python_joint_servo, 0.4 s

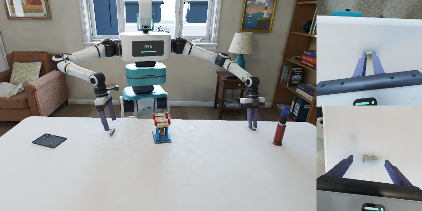R joints 67 67 -81 112 -99 73 -24, 419 -278 65, 6 16 -98, 93 -36 0, 111. L joints 55 61 -63 59 -98 58 -12, 569 533 18, 34 -4 -94, 11 99 0, 19. Torso joints 353. Base. Camera 1511 -280 642, -89 22 -40, 24 97 0
right.servo_j([1.165, 1.164, -1.405, 1.956, -1.726, 1.276, -0.427])
right.gripper.move(0.111)
left.servo_j([0.953, 1.060, -1.092, 1.035, -1.706, 1.020, -0.212])
left.gripper.move(0.019)
torso.move(0.353)
base.move(0.000, 0.000, 0.000)

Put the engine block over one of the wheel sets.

left.servo_j([0.958, 1.066, -1.092, 1.044, -1.708, 1.028, -0.207])
left.gripper.move(0.000)
